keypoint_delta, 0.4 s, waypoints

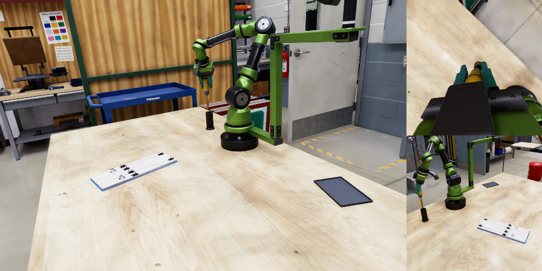R -1 237 1458, 9 91 41, 98 0 -21, 33. Camera 473, -3 33 94, 100 8 0

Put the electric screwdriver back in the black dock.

R505545499532500493467500508
